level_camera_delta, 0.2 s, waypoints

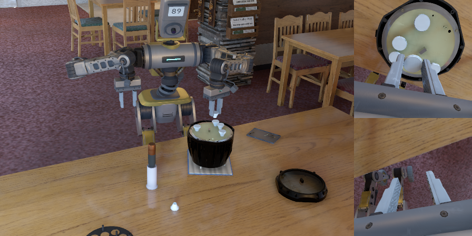R -201 749 1678, 0 100 0, -94 0 -33, 46. L 183 746 1606, 0 100 1, -80 0 -60, 31. Base. Camera 991, 1 44 90, 100 -2 0

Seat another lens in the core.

R500500500 L465516477499507500490 B500500500
